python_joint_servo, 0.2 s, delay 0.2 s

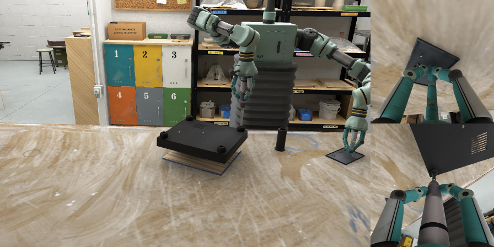R joints 113 31 -118 88 -93 88 10, 549 -178 264, 0 4 -100, -97 -25 -1, 23, tips 0 -18 145, 21 11 146, -14 8 145. L joints 53 51 -67 91 -139 80 109, 549 314 27, 25 -12 -96, -5 99 -14, 0, tips 0 3 145, 4 -2 145, -6 -4 147. Torso joints 379. Base. Camera 1805 -383 641, -93 -3 -38, -4 100 1
right.servo_j([1.979, 0.534, -2.059, 1.543, -1.631, 1.540, 0.166])
right.gripper.move(0.023)
right.move_thumb(0.000, -0.018, 0.145)
right.move_index(0.021, 0.011, 0.146)
right.move_middle(-0.014, 0.008, 0.145)
left.servo_j([0.924, 0.890, -1.168, 1.584, -2.423, 1.401, 1.897])
left.gripper.move(0.000)
left.move_thumb(0.000, 0.003, 0.145)
left.move_index(0.004, -0.002, 0.145)
left.move_middle(-0.006, -0.004, 0.147)
torso.move(0.379)
base.move(0.000, 0.000, 0.000)

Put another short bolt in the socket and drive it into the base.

right.servo_j([1.981, 0.534, -2.059, 1.543, -1.631, 1.542, 0.165])
right.gripper.move(0.022)
right.move_thumb(0.000, 0.010, 0.128)
right.move_index(-0.021, -0.013, 0.111)
right.move_middle(0.022, -0.008, 0.116)
left.servo_j([0.976, 0.917, -1.165, 1.636, -2.413, 1.470, 1.891])
left.gripper.move(0.051)
left.move_thumb(0.000, -0.027, 0.122)
left.move_index(-0.031, 0.018, 0.108)
left.move_middle(0.032, 0.019, 0.106)
